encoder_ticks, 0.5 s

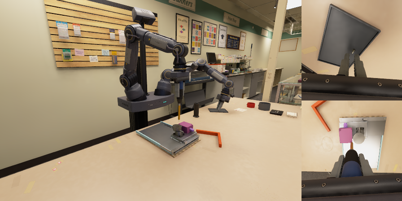R joints -18 35 -6 84 -17 66 14, 515 -138 1016, 0 0 -100, 11 -99 0, 32. L joints 56 57 33 69 -36 70 -135, 440 461 789, -17 -31 -94, 89 -46 0, 10. Torso joints 530. Base. Camera 997 -693 1163, -78 58 -24, 60 80 -4
1847,2442,1983,3005,1850,2804,2211,32,2687,2699,2419,2836,1636,2844,510,10,530,0,0,2048

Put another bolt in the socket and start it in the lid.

1851,2453,1980,3028,1847,2770,2217,22,2685,2712,2414,2830,1632,2835,510,10,530,0,0,2048
